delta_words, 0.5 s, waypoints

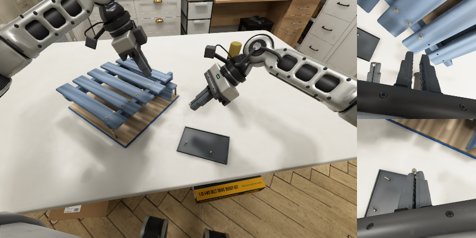R 49 318 334, -67 74 -8, -12 0 99, 2. L -96 254 419, 36 93 2, -7 1 100, 12. Base. Head 11 49. Camera 407, 0 75 66, 100 0 0

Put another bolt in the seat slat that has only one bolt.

R left 18 up 15 away 19 tipnear 2 cw 3 tipleft 18 close 2 L right 90 up 10 near 54 tipleft 1 B500500500
